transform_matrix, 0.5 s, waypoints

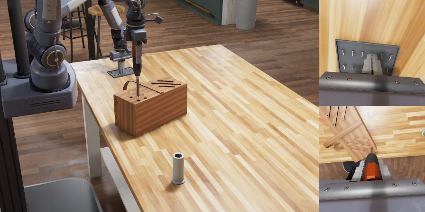R 377 -308 1090, 0 0 -100, 0 -100 0, 32. L 486 364 775, 1 0 -100, -98 -20 -1, 2. Base. Camera -83 -1859 1673, 30 85 -44, 94 -34 -1
right matrix: 1.000 -0.001 0.003 0.377 -0.001 -1.000 0.000 -0.308 0.003 0.000 -1.000 1.090; gripper: 0.032
left matrix: 0.203 -0.979 0.006 0.486 -0.979 -0.203 0.003 0.364 -0.002 -0.006 -1.000 0.775; gripper: 0.002
base: 0.000 0.000 0.000

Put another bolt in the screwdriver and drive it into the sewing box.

right matrix: 1.000 -0.002 0.003 0.376 -0.002 -1.000 0.000 -0.307 0.003 0.000 -1.000 1.086; gripper: 0.001
left matrix: 0.204 -0.979 0.008 0.487 -0.979 -0.204 0.005 0.364 -0.003 -0.009 -1.000 0.774; gripper: 0.000
